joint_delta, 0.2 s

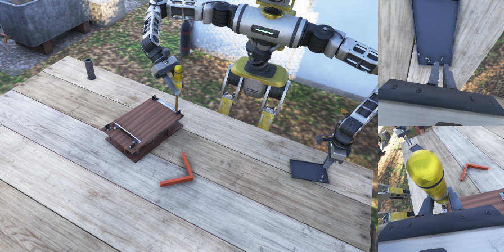R joints 82 78 -89 106 131 -54 -64, 433 -239 225, 20 74 -64, 96 -26 0, 33. L joints 69 79 -94 102 -99 66 -59, 368 419 45, 0 -1 -100, -99 -12 0, 11. Torso joints 407. Base. Camera 1273 182 921, -66 -28 -70, -44 90 6

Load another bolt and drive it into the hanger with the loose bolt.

R501501501501501500500490 L489493495491494483502500 B500500500
